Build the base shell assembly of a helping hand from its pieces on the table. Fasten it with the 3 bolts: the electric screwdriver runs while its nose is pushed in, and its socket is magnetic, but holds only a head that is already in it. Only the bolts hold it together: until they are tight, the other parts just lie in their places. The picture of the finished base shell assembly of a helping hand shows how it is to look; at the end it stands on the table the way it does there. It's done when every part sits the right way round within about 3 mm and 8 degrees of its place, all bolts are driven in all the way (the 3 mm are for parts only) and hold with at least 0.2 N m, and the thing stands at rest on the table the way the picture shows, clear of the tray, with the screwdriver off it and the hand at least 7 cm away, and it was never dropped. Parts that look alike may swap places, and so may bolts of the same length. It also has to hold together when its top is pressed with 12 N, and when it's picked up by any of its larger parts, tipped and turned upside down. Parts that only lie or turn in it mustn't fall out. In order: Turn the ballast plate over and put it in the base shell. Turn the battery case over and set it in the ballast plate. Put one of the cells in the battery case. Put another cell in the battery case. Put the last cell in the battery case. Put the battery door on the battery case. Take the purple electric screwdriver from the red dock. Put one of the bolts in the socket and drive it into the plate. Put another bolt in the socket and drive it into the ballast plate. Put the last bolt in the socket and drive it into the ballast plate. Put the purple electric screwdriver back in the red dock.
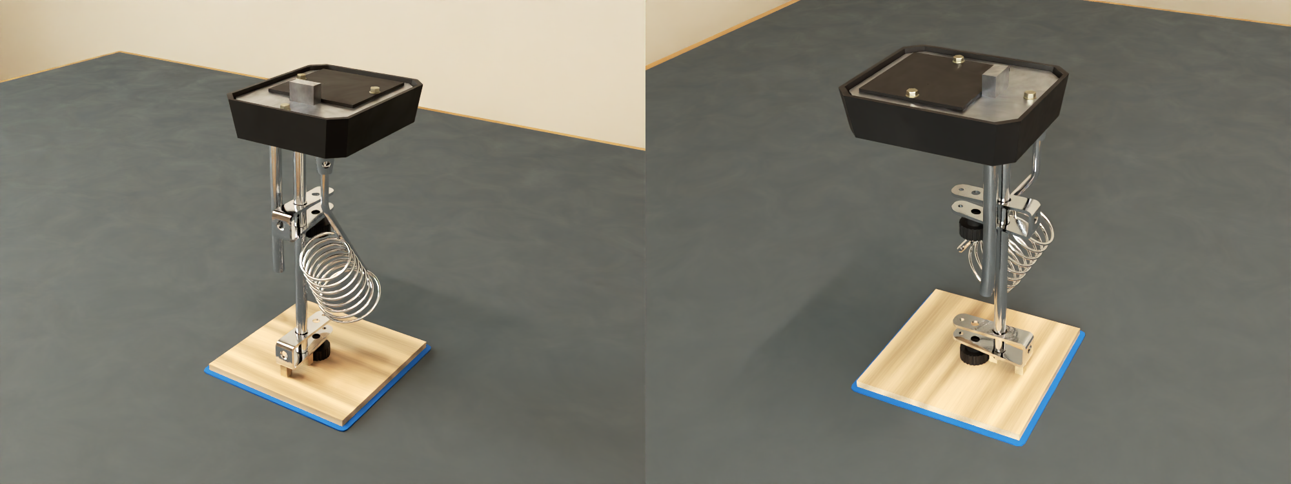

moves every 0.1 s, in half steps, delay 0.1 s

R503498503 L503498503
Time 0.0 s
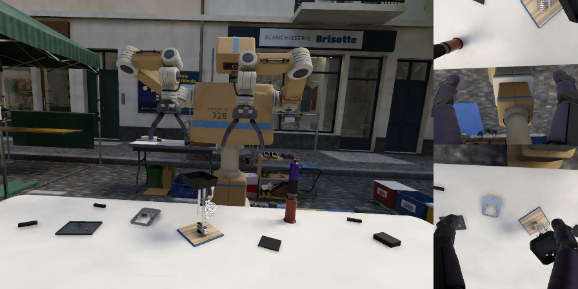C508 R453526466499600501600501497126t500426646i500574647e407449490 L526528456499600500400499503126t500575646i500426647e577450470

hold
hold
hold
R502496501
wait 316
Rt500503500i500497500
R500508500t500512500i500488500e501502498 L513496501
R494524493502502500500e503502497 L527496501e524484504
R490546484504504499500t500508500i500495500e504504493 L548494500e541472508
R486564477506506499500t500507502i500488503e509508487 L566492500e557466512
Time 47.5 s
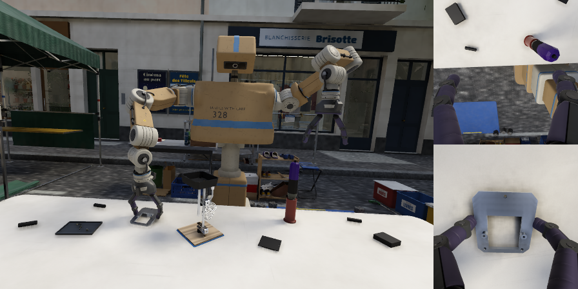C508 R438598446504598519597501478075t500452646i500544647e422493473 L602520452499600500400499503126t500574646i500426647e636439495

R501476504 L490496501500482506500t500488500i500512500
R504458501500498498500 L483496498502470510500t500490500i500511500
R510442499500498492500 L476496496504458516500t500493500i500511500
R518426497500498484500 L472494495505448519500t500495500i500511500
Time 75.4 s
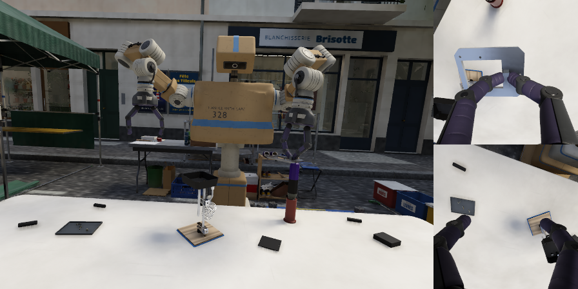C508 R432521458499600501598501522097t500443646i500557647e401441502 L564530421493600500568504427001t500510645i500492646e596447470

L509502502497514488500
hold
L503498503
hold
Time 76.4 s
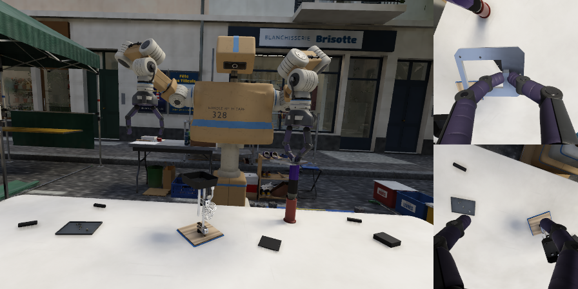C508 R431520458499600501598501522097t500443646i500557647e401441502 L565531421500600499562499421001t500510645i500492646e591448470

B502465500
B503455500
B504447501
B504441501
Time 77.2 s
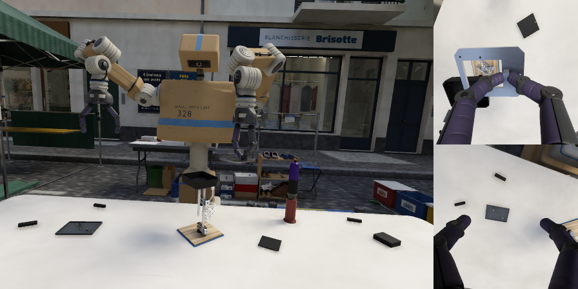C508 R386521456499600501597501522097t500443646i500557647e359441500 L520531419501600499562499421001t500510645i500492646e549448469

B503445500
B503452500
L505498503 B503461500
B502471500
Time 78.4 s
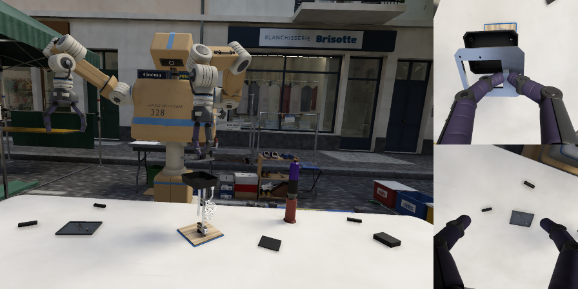C508 R357521456499600501597501522097t500443646i500557647e327441499 L491531418501600499562499421001t500510645i500492646e517448467

hold
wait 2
L501498504
hold
Lt500478488
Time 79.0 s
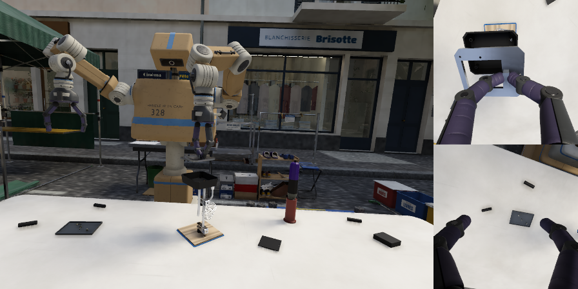C508 R358520456499600501597501522097t500443646i500557647e327441499 L491531418501600499562499421001t500510645i500492646e517448467

L503496503
hold
hold
hold
hold
hold
hold
hold
hold
hold
hold
hold
hold
hold
hold
hold
hold
hold
hold
hold
hold
hold
hold
hold
hold
Li500536474
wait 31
L503502505
L506512509499500502500
L507524513497500505500
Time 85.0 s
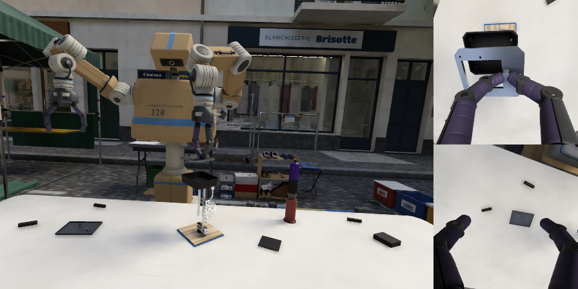C508 R358520456499600501597501522097t500443646i500557647e327441499 L491532418501600499562498421001t500510645i500492646e517448467

L510532514497502505500
L510536514497502505500
L507536513497500505500
L507526511499500504500
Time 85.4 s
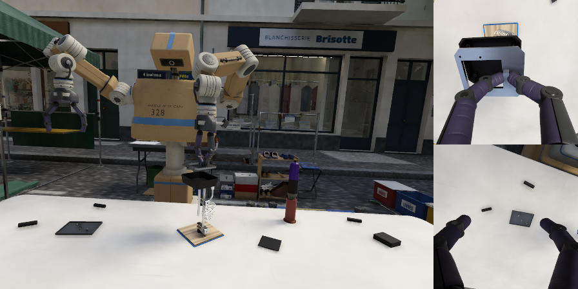C508 R358520456499600501597501522097t500443646i500557647e327441499 L492539421497600497561499421001t500510645i500492646e524451466

L504516507
L503506503
hold
hold
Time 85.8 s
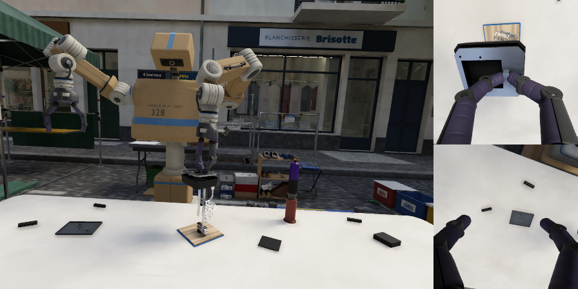C508 R358520456499600501597501522097t500443646i500557647e327441499 L493544422496600496561500421001t500510645i500492646e527454466

L501496504
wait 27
L503500503498500500500
L503502503497498503500
L503504503497498505500
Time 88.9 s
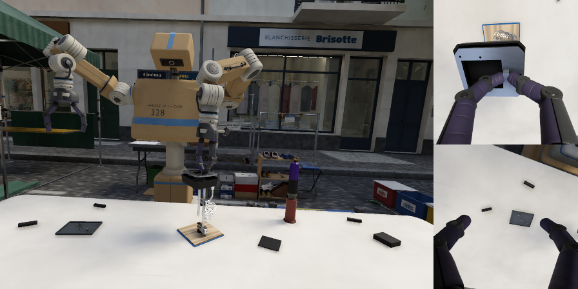C508 R358520456499600501597501522097t500443646i500557647e327441499 L493545422495600495562499421001t500510645i500492646e528454466

L503504503
L501504504
L500500506
L500498506500500502500
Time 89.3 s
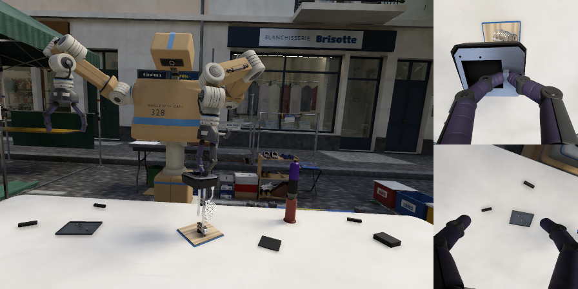C508 R358520456499600501597501522097t500443646i500557647e327441499 L493546422494600494562500421001t500510645i500492646e529455466

L503498503503500503500
L504500501505500503500
L502500501505500505500
L502500501
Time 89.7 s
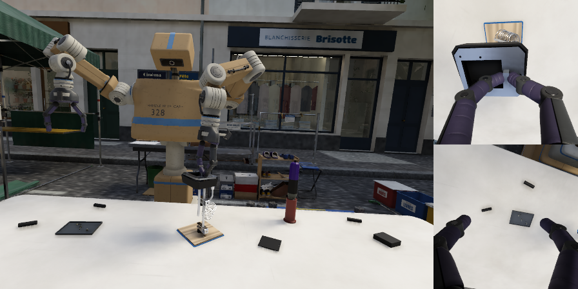C508 R358520456499600501597501522097t500443646i500557647e327441499 L493547422492600497562503421001t500510645i500492646e530456465

L505498503
L505498505502500500500
L503498503503500497500
L500498502503500495500
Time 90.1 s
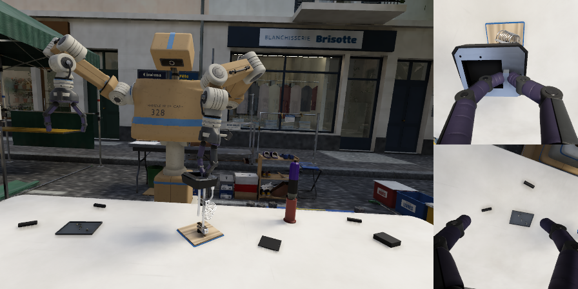C508 R358520456499600501597501522097t500443646i500557647e327441499 L494547422491600499562505421001t500510645i500492646e530456465

L500498502503500495500e477512491
L500500502503500495500
L500502502
L500504502
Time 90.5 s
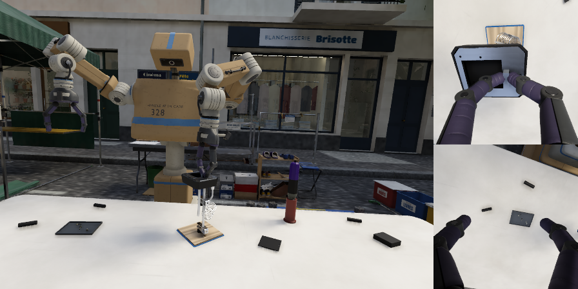C508 R358520456499600501597501522097t500443646i500557647e327441499 L493548422495600501562504422001t500510645i500492646e526458464

L501504504
L503502503
L503500503
hold
hold
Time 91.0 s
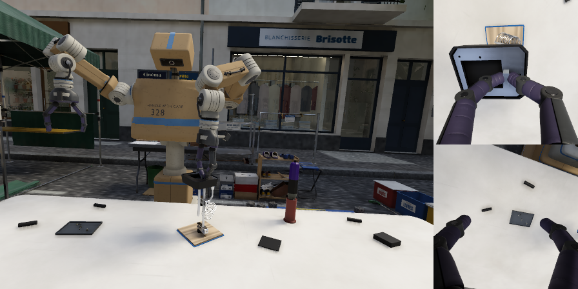C508 R358521456499600501597501522097t500443646i500557647e327441499 L493549422495600501562504422001t500510645i500492646e526459464

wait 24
Lt500482491i500531480
Lt500493497i500513494
Lt500501500i500499500
Lt500503500i500497500
Lt500503500
hold
Lt500505501i500495500
L503498503t500508501i500494500
L503494503t500510501i500494500
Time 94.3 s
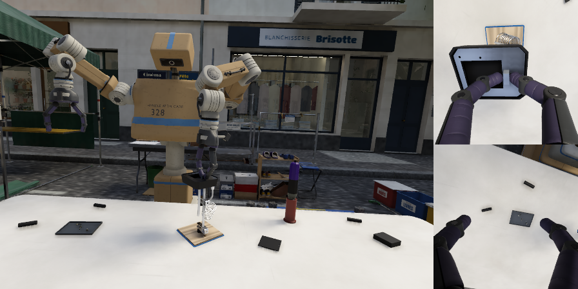C508 R358520456499600501597501522097t500443646i500557647e327441499 L493549422495600501562504422010t500513644i500487646e526459464

L502490501t500509502
L500488502t500503501
L501490504t500498500
L501494504t500496500
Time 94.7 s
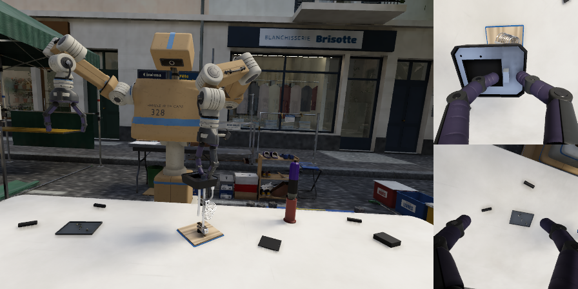C508 R358520455499600501597501522097t500443646i500557647e327441499 L493547422495600501562504422023t500522646i500483646e526458464

hold
hold
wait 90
L503496503
L503488503
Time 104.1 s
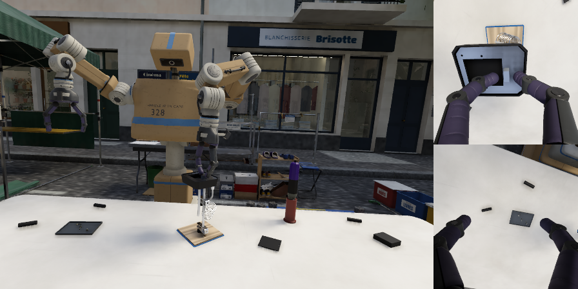C508 R358520456499600501597501522097t500443646i500557647e327441499 L493547422495600501562504422020t500519646i500482646e526458464

L507478504t500506500i500493501
L522472507500502500500t500518500i500482501
L539472509500504500500t500526500i500474500
L565478510500508498500
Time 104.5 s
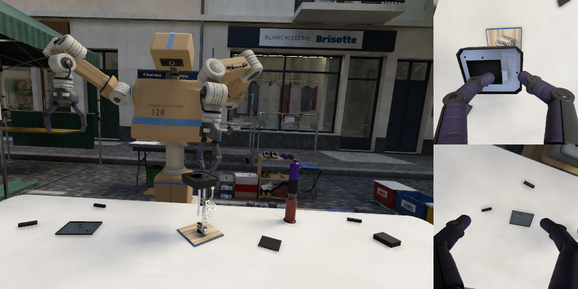C508 R357521456499600501597501522097t500443646i500557647e327441499 L496543422495600501561504421041t500530646i500472647e528455465

L582486512500510498500
L585500511500510498500e555508515
L583516512500512498500
L567538512500512498500
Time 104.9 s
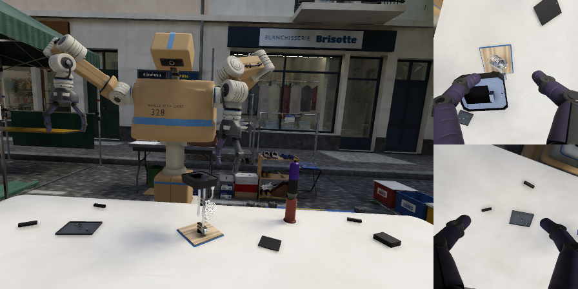C508 R358520456499600501597501522097t500443646i500557647e327441499 L513542424496600501555503417073t500545646i500456646e539453469

L552556509499512496500i500499500e531542498
L537576507497512497500
L526588506497512497500e514568488
L522594505497512497500
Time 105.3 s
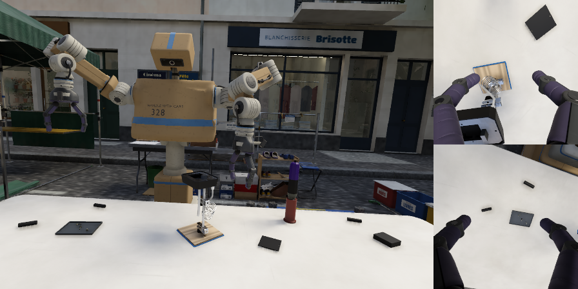C508 R358520456499600501597501522097t500443646i500557647e327441499 L524556425498600500547501412074t500546646i500455646e547461470

L518590506498512499500
L518584506498510499500e500564492
L516572504498508499500
L514556505498508499500
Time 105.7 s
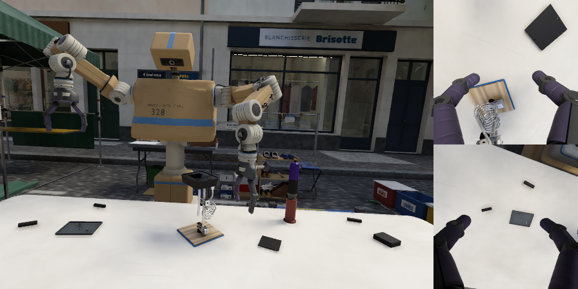C508 R358520455499600501597501522097t500443646i500557647e327441499 L528576426499600500540500408074t500546646i500455646e548476468

L509536504
L504516501
L500502502
hold
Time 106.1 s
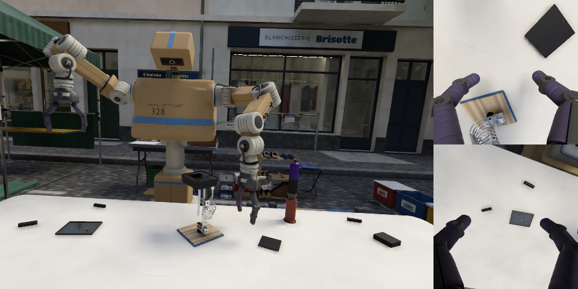C508 R358520456499600501597501522097t500443646i500557647e327441499 L530583426500600499537499407074t500546646i500455646e548482467

hold
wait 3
B500504500
B500511500
B500519500
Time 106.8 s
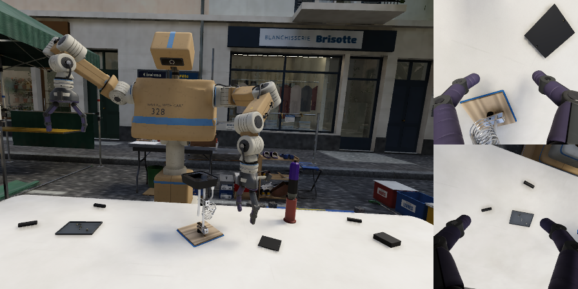C508 R358521456499600501597501522097t500443646i500557647e327441499 L530583426500600499537499407074t500546646i500455646e549482467

B500528500
B500536500
B500544500
B500550500
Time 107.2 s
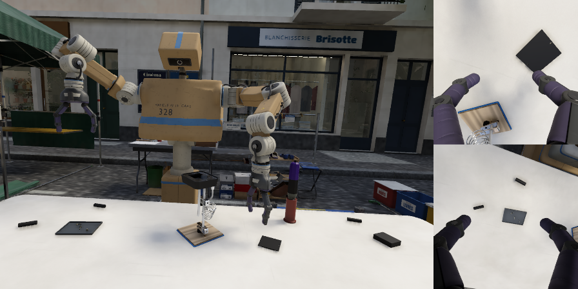C508 R372520455499600501597501522097t500443646i500557647e344441498 L544583425500600499537499407074t500546646i500455646e565482467

B500556500
B500561500
B500566500
B500568500
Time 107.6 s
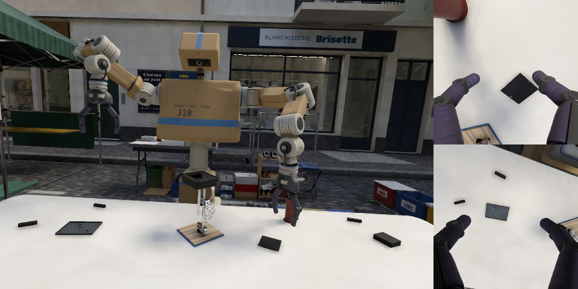C508 R394521455499600501597501522097t500443646i500557647e363441498 L565583425500600499537499407074t500546646i500455646e584482466

B500570500
B500571500
B500570500
B500567500
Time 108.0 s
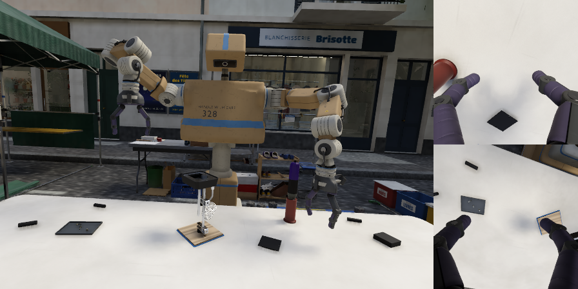C508 R424520454499600501597501522097t500443646i500557647e393441497 L596583424500600499537499407074t500546646i500455646e614482465

B500564500
B500561500
B499558500
B499551500
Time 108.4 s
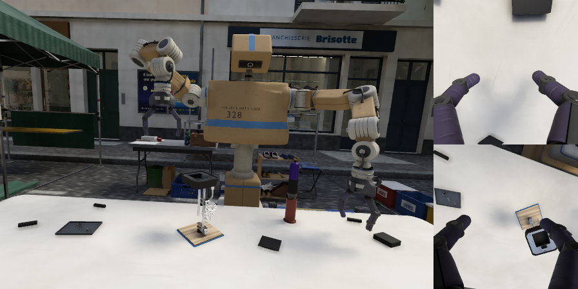C508 R453520453499600501597501522097t500443646i500557647e422441496 L625583423500600499537499407074t500546646i500455646e643482465

B500545500
B500537500
B500530500
B500521500
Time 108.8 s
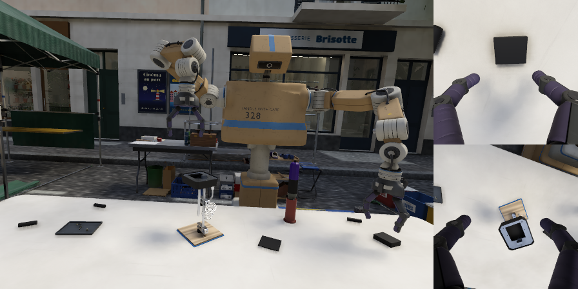C508 R475520452499600501597501522097t500443646i500557647e445441496 L646583422500600499537499407074t500546646i500455646e666482464

B500512500
hold
hold
hold
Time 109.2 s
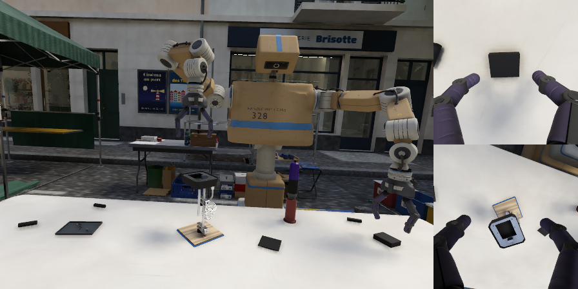C508 R479520452499600501597501522097t500443646i500557647e448441496 L651583422500600499537499407074t500546646i500455646e669482464

hold
hold
hold
hold
